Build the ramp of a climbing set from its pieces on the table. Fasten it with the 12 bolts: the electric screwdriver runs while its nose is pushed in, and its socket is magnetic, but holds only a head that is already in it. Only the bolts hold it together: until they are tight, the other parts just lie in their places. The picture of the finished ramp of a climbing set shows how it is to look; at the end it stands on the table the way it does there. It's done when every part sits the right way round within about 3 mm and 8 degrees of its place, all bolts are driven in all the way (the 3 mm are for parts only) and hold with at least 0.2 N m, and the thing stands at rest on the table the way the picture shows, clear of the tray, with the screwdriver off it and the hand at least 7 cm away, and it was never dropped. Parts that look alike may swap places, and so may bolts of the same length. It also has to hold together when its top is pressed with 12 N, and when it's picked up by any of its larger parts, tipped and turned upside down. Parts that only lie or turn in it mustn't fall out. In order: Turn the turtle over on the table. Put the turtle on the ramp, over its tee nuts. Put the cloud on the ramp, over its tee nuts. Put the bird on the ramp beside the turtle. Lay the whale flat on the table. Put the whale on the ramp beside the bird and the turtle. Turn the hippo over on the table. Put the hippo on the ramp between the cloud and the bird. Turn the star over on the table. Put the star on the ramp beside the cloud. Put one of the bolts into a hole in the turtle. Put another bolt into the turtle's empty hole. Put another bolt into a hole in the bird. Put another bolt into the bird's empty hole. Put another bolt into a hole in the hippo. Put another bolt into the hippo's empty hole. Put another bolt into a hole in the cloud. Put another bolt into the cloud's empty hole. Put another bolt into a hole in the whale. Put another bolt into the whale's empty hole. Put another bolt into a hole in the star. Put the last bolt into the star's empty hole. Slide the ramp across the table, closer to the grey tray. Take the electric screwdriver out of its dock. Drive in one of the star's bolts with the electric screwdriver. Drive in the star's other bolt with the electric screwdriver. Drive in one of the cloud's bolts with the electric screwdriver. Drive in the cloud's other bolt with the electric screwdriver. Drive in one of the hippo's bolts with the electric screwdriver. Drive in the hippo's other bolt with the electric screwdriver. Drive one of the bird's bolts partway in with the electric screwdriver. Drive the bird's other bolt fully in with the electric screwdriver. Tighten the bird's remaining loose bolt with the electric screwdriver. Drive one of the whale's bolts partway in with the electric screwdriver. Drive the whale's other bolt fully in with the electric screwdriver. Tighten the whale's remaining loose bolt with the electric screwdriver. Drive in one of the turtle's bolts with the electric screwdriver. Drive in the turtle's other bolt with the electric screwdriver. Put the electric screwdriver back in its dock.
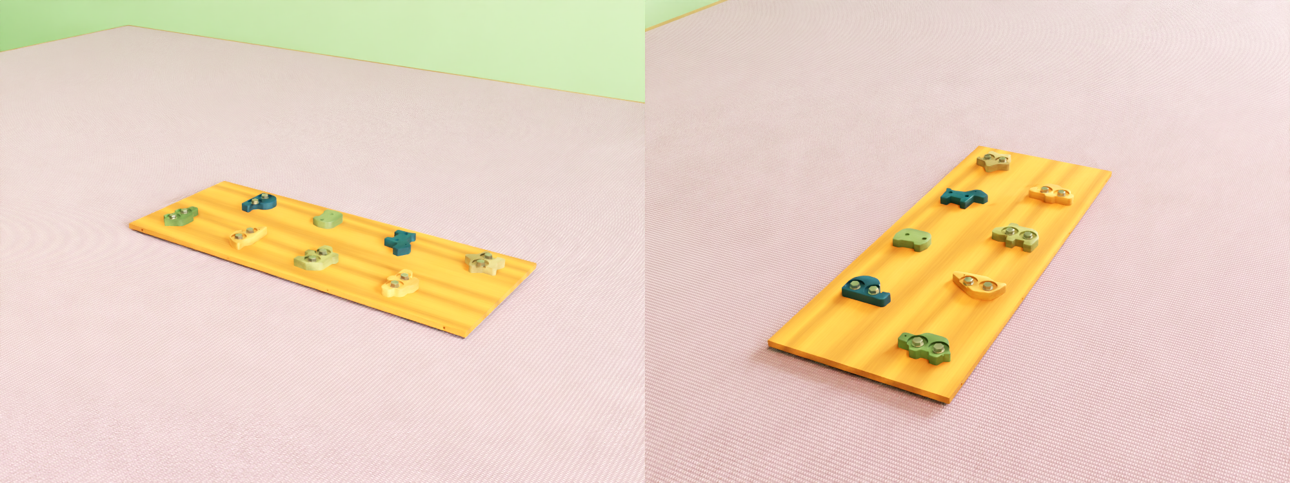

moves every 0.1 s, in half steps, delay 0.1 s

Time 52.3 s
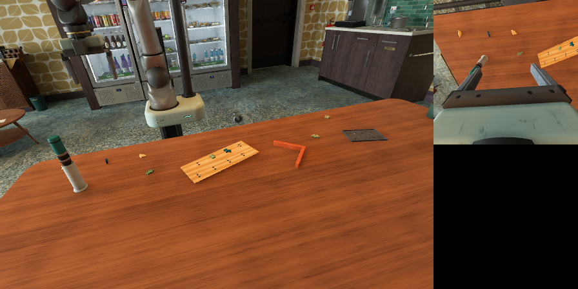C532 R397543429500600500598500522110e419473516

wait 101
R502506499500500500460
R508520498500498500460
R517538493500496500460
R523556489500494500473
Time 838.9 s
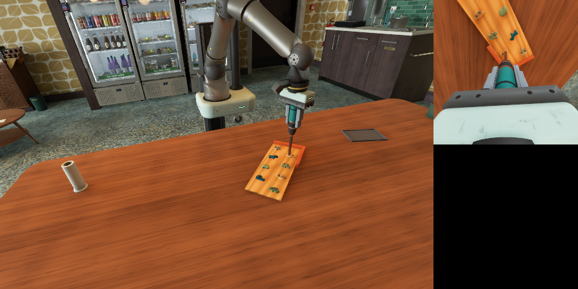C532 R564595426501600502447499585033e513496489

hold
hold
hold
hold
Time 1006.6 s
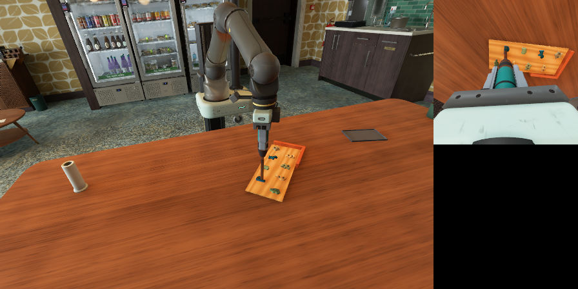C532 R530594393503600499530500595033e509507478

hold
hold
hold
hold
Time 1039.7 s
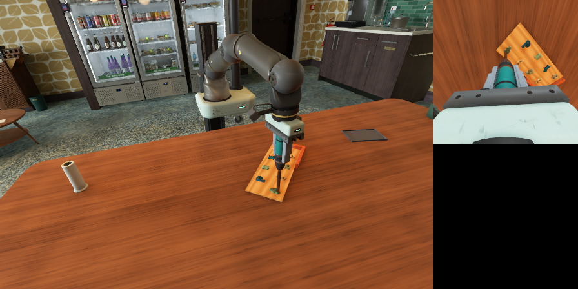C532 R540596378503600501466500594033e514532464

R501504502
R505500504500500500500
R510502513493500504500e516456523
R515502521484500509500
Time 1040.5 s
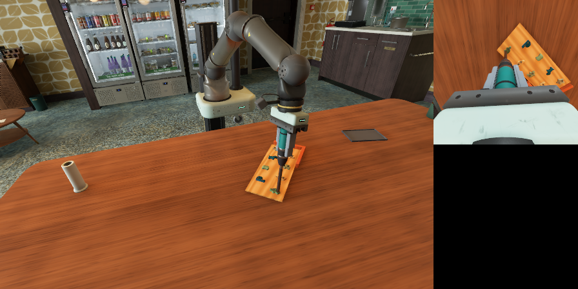C532 R544595384493598483466514593033e521513477

R516510532478500513500
R515504530480500509500
R510490522491502505500
R503480510499510498500
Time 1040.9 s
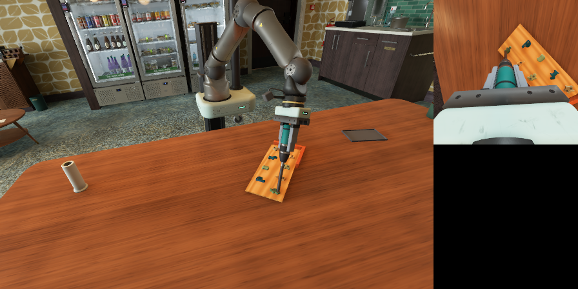C532 R548597391483591463464529589033e530504489

R490482494500534484500
R481488488503558473500
R475492485504576467500
R474492483503586466500
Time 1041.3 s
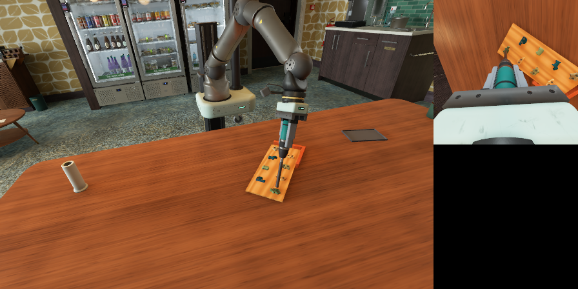C532 R546594390484593468490531595033e529503488

R475492480504588467500
R474494478506588471500
R471494478508590474500
R472494479509590476500
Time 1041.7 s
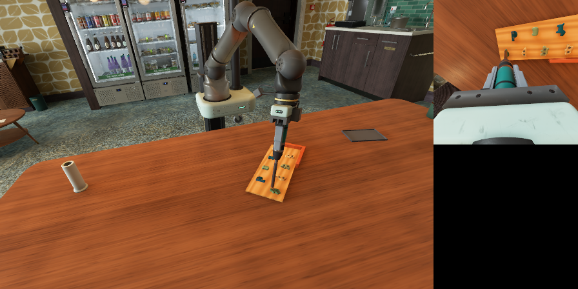C532 R540593386490598481558521579033e526509482

R470496480510590478500
R471494482510588481500
R476494486509574488500
R483496491508552491500
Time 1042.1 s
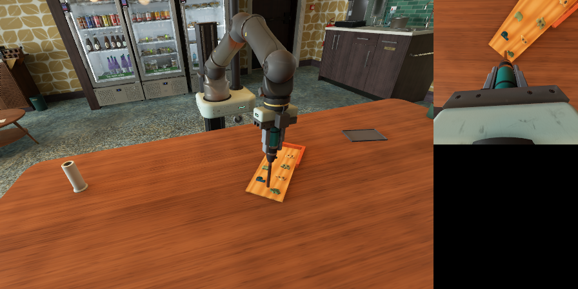C532 R534592382497600492595506531033e522517474

R493498495504528495500
R497498499
hold
hold
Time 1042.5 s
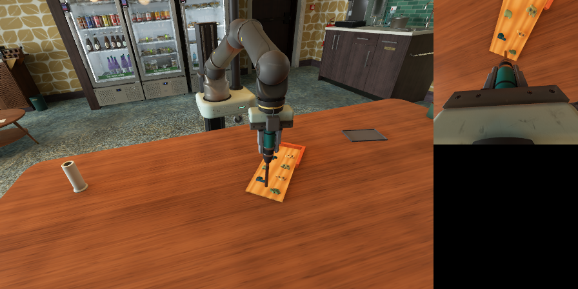C532 R531591381500600497600499498033e521521471

hold
R500498500
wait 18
R502498499
R510498494500502500500
R522498490500504500500
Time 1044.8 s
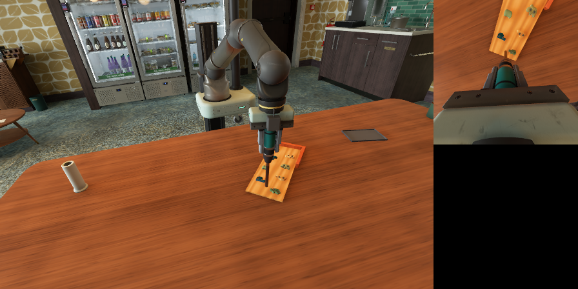C532 R531591381500600497600500499033e521521471

R524504490500504500500
R519508493
R510510497
R503506498
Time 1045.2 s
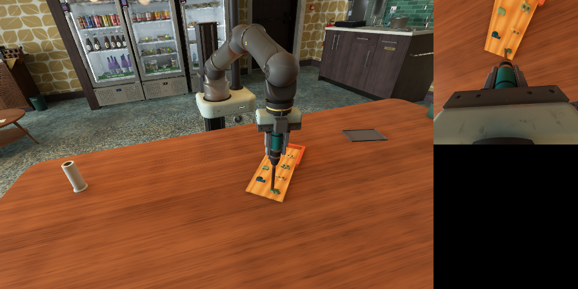C532 R536593379500600497600500496033e522525469

R503502501500498500500
R505502501500494500500
R506502503500492500500
R505502504500492500500
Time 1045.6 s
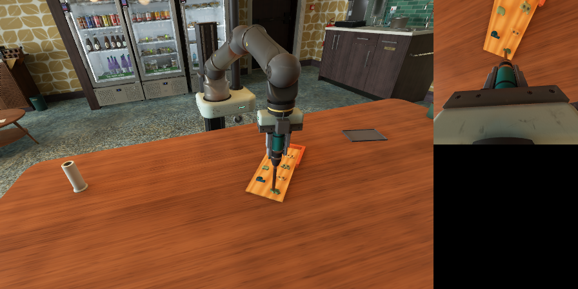C532 R537593379500600496600500499033e522526469

R504502502500484500500
R503500501502472499500
R502500499502448499500
R501500502502426499500
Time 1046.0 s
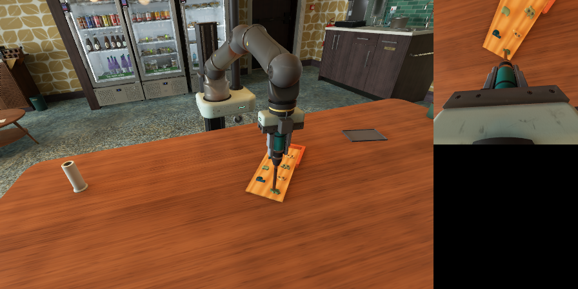C532 R538593379500600497599501517033e522526469

R501500502502418499500
R500496500502416499500
R500498500502414499500
R501498502502414499500
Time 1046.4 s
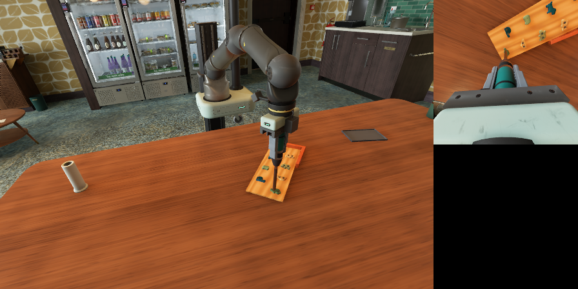C532 R538593379502600498575500566033e520526468

R501498502502414499500
R501498502502414499500
R499498503501414497500e494504497
R499498503501418497500
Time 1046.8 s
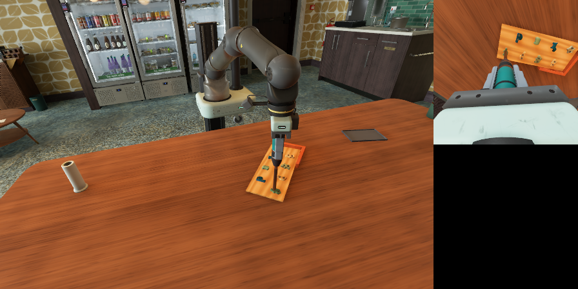C532 R538593379503600500510499599033e517527467

R501496502499438498500
R500496500500464500500
R497496499502484499500
R497500499
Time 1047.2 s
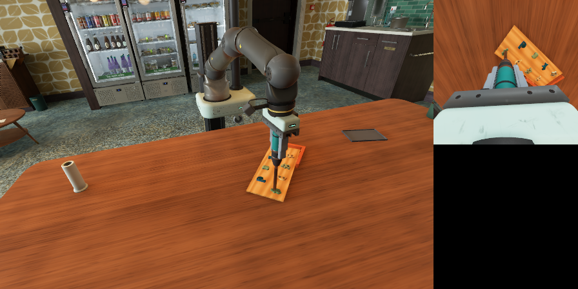C532 R538593379503600501472500596033e516527467

R497502499
R498502501500500500500
hold
hold
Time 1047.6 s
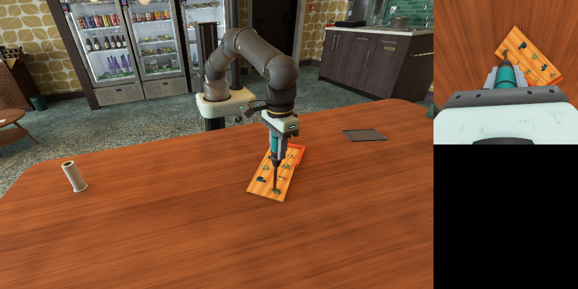C532 R538593379504600502470500595033e515528466

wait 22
R500500500
R500502500
R501504502
R501508502
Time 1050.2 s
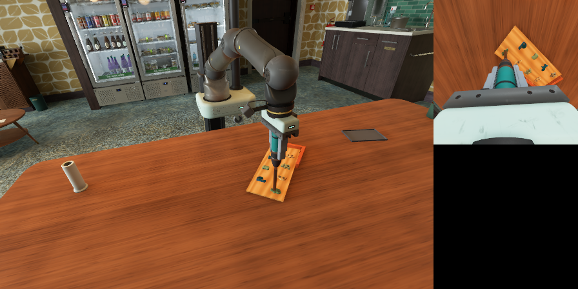C532 R538593379504600502470500595033e515528466

R501510502
hold
hold
R500508500
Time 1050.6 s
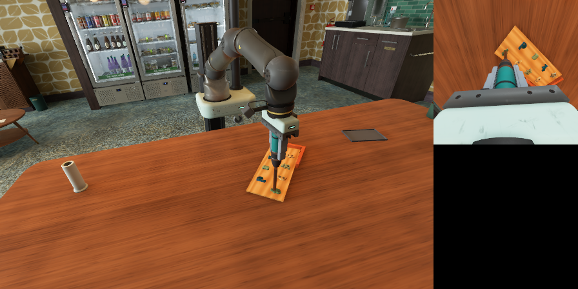C532 R538594379503600501470500595033e515527466

hold
hold
R501508502
hold
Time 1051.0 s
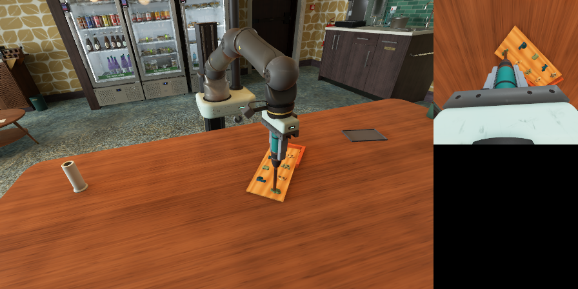C532 R538594379503600501470500595033e515528466

hold
R500508500
R500510500
R501512502
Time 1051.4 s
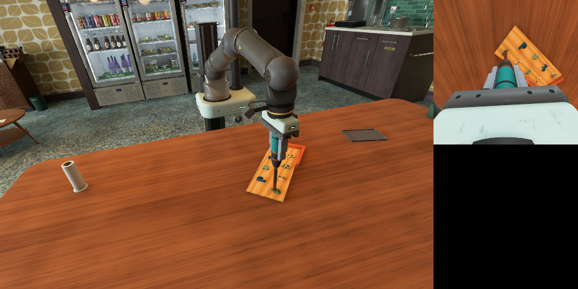C532 R538594379503600501470500595033e515528466

R501512502
R501514502
hold
R500516500
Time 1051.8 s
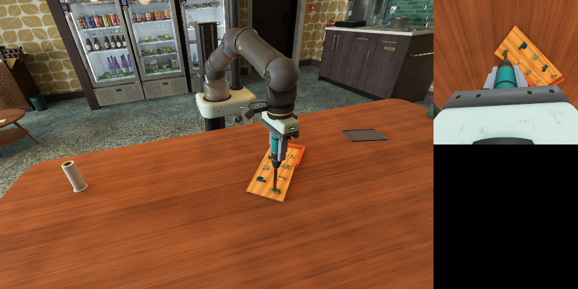C532 R538595379503600501470500595033e516527466

R502518499
R502520499
R502522499
R502524499
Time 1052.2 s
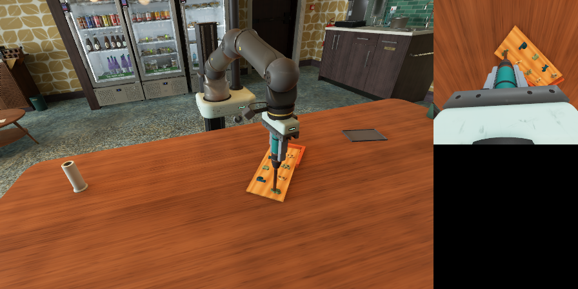C532 R538595379503600501470500595033e516528466

R502526499
hold
hold
hold
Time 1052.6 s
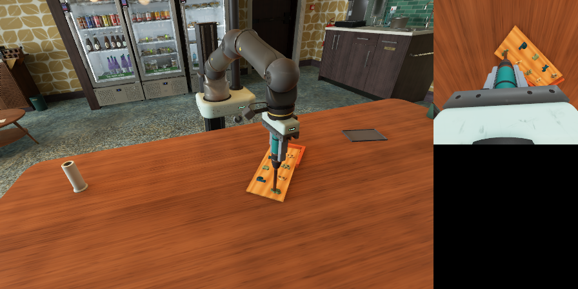C532 R538595379503600501470500595033e516529466

hold
hold
hold
hold
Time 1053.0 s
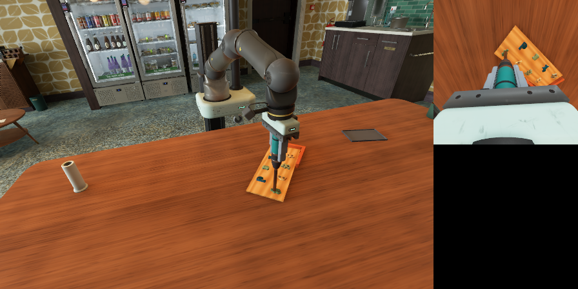C532 R538595379503600501470500595033e516529466

hold
hold
hold
hold
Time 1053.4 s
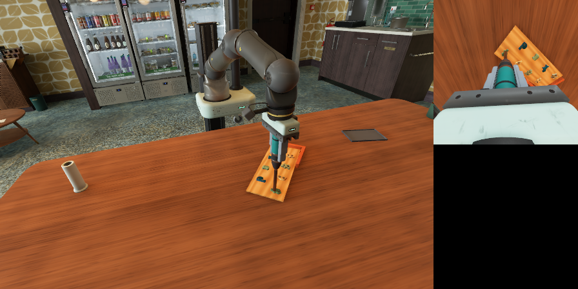C532 R538595379503600501470500595033e516529466

hold
hold
hold
hold
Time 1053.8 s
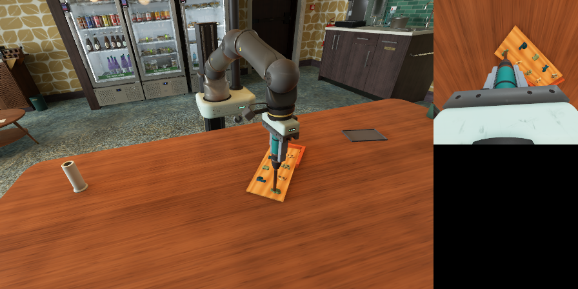C532 R538596379503600501470500595033e516529466

hold
R502522499500502500500
hold
R500522500
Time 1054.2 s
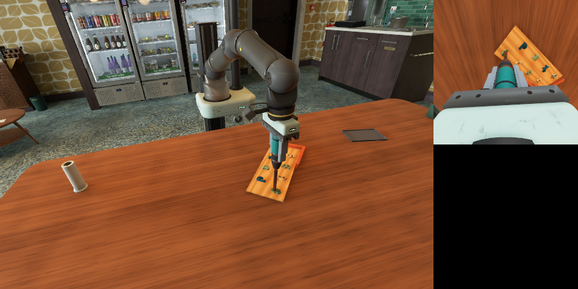C532 R538596379503600501470500595033e516529466

hold
hold
hold
hold
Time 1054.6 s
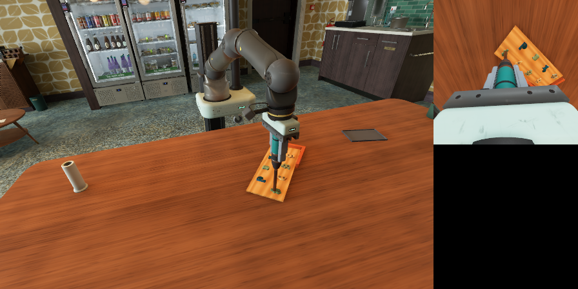C532 R538596379503600501470500595033e516528466

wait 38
R502518499
R502512499
R503506501
R501500502
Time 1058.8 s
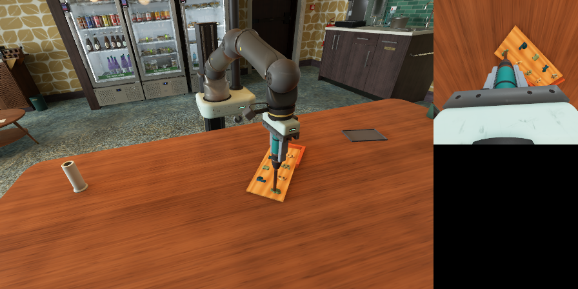C532 R538596379502600501470500595033e516528466

R506500506498502501500
R508502514491502505500
R511502523483500507500
R515504530477500511500
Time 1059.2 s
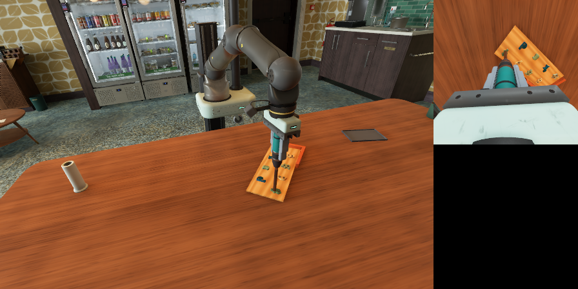C532 R539595380500600497471502596033e517523469

R518508536476500514500
R518510536474500515500
R516512535475500512500
R517514534478500513500
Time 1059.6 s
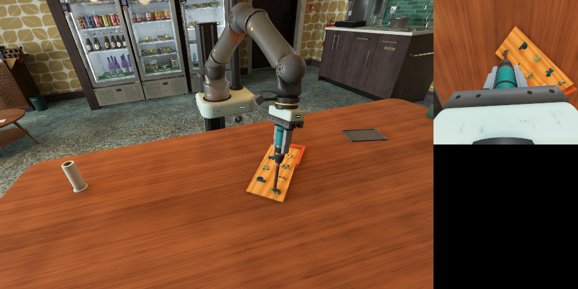C532 R543596387489596476469520593033e525507483

R514506529483500510500
R510492517
R502480503507500496500
R498478492514500492500
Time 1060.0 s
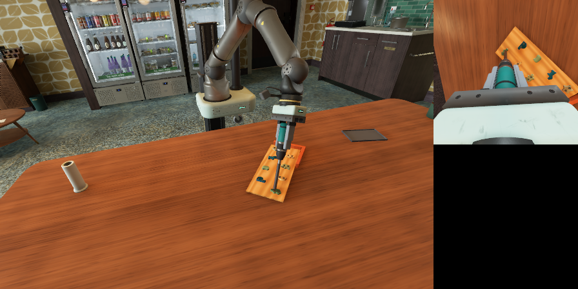C532 R545597393482591462467531589033e532502492

R495480487522500490500
R490486483527500487500
R489488481528500484500
R489488481529500483500
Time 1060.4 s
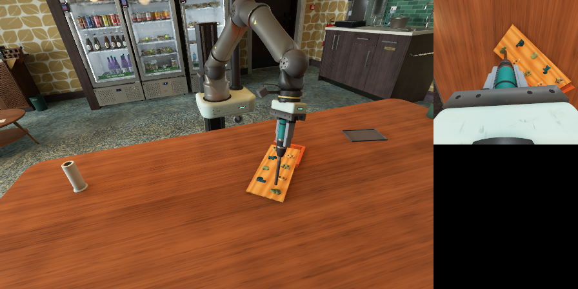C532 R544593391489597477469518593033e525505485

R492490482528500484500
R491492484524500486500
R494492490517500490500
hold
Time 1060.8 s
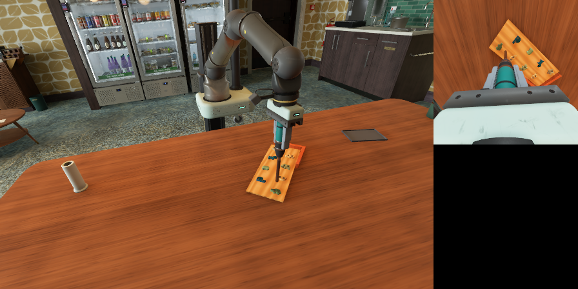C532 R542591387501600498471502596033e518515474

R499498498
hold
hold
hold
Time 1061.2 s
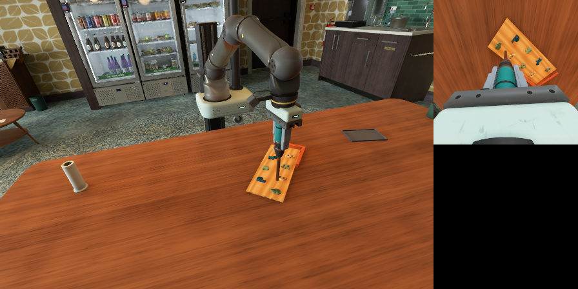C532 R542590386503600501471500596033e517518472

hold
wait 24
R501488502
R501474502
R502474499
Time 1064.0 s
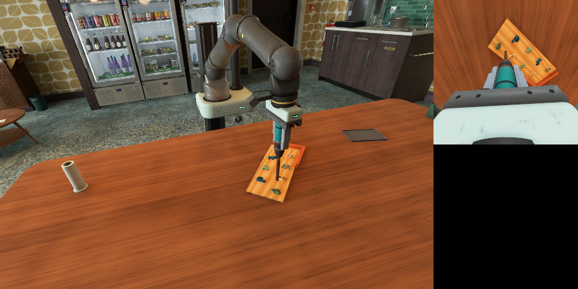C532 R542590386503600501471500596033e517517472

hold
R500498500
hold
hold
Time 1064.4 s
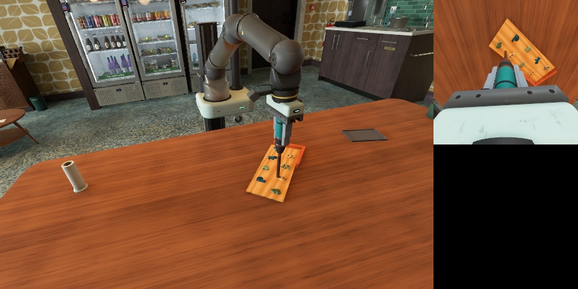C532 R542586386503600501471500596033e517517473

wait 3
B500499500
B500492500
B500480500
B500467500
B501456500
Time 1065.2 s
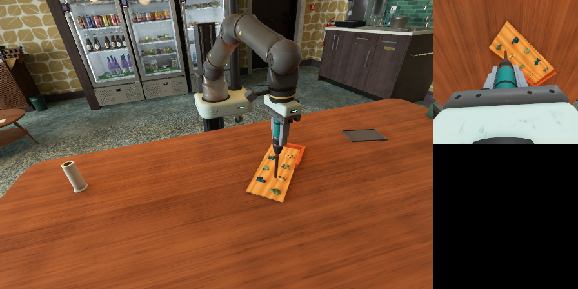C532 R538586385503600501471500596033e513517472

B501448499
B500442499
B500438500
B501438500
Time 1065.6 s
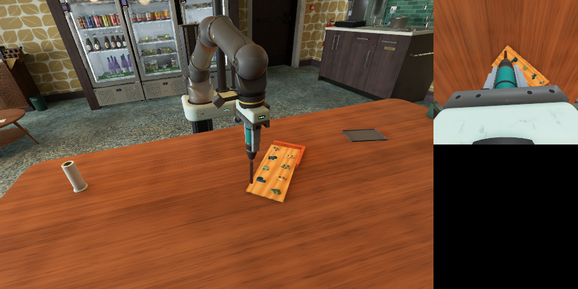C532 R516586380503600501471500596033e491517467

B501441500
B500448500
B500456500
B500466499
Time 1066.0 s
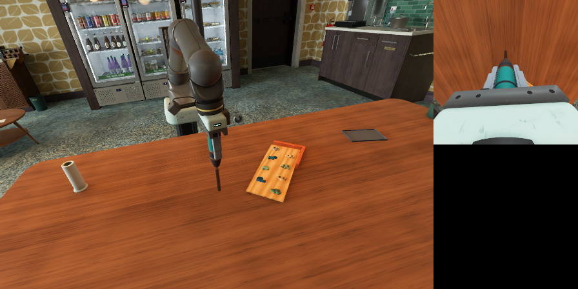C532 R493587375503600501471500596033e466517461

B500478499
B500491500
hold
hold
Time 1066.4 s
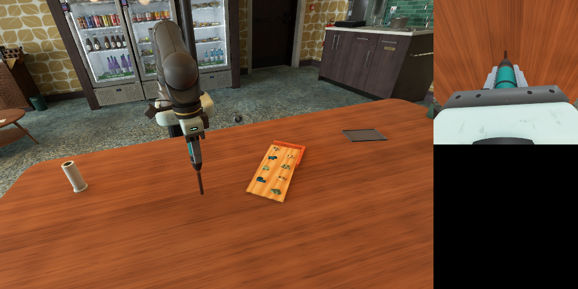C532 R480586372503600501471500596033e455517458

hold
hold
hold
hold
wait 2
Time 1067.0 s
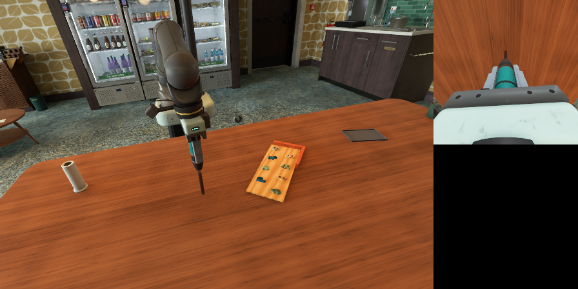C532 R481586372503600501471500596033e456517458

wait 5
R497498502
R482494506500506500500
R463488508500514500500
R440482512500522500500
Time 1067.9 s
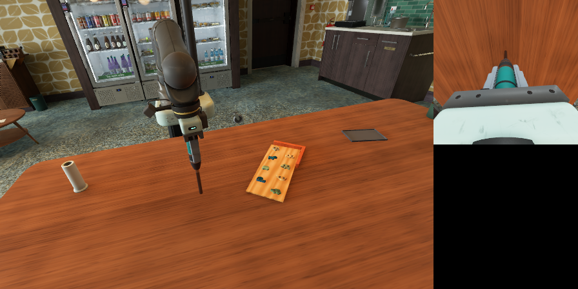C532 R478586373503600501474500597033e455516459

R421478516500528500500
R410474520500532500500
R405472523500534500500
R403472524501534502500
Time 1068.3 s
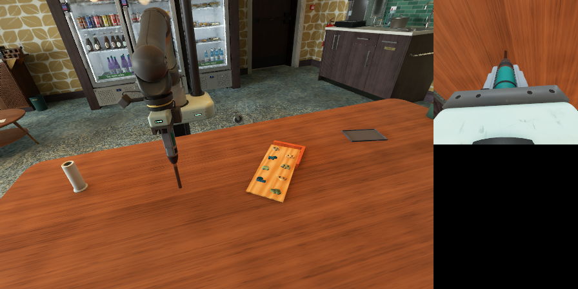C532 R460581376503600500496500600033e448507464

R401472525501534502500
R403472524500536500500
R405470523500536500500
R405472523500536500500
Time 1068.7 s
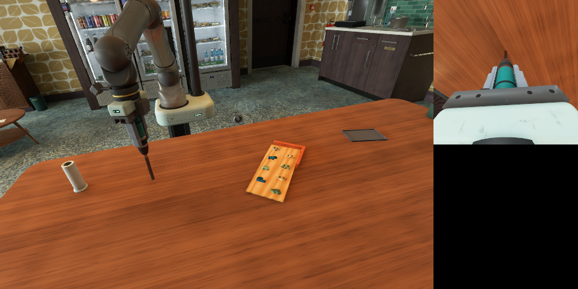C532 R439575381503600499523500597033e440499470

R403476524500536500500
R403476524500536500500
R405474523500538500500
R407472524500538500500
